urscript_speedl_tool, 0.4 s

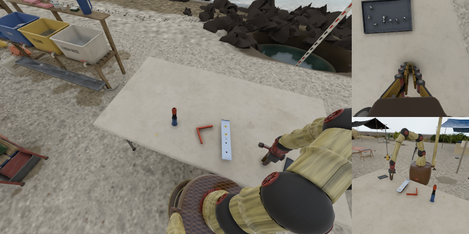R 604 926 216, 15 98 -11, -60 0 -80, 9. Base. Camera 948, 0 85 53, 100 0 0

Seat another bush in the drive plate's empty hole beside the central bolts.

speedl(in_tool([-0.025, -0.008, -0.065, 0.01, -0.46, -0.09]), a=5)
rq_move(240)
set_base([0.000, 0.000, 0.000])
